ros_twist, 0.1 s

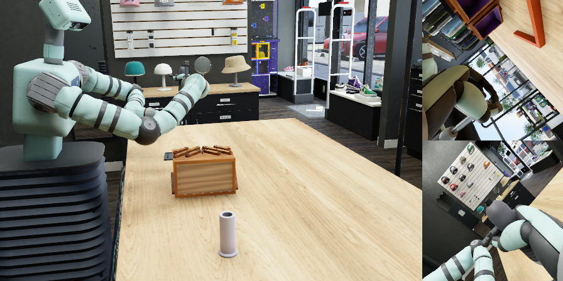R 472 137 355, -78 62 8, 62 78 -8, 0, tips 11 46 98, 17 25 96, 5 35 64. L 501 104 176, 89 42 -18, -43 91 0, 0, tips 15 -34 90, 16 -44 92, 5 -37 59. Base. Camera 354 -1507 543, 16 95 -27, 99 -17 -3

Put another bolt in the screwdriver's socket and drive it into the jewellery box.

right_twist: {linear: {x: 0.000, y: -0.003, z: -0.013}, angular: {x: 0.00, y: 0.00, z: 0.00}}
right_gripper: {position: 0.000}
right_thumb: {thumb_x: 0.000, thumb_y: 0.000, thumb_z: 0.000}
right_index: {index_x: 0.000, index_y: 0.000, index_z: 0.000}
right_middle: {middle_x: 0.000, middle_y: 0.000, middle_z: 0.000}
left_twist: {linear: {x: 0.000, y: 0.000, z: 0.000}, angular: {x: 0.00, y: 0.00, z: 0.00}}
left_gripper: {position: 0.000}
left_thumb: {thumb_x: 0.000, thumb_y: 0.000, thumb_z: 0.000}
left_index: {index_x: 0.000, index_y: 0.000, index_z: 0.000}
left_middle: {middle_x: 0.000, middle_y: 0.000, middle_z: 0.000}
cmd_vel: {linear: {x: 0.000, y: 0.000}, angular: {z: 0.00}}
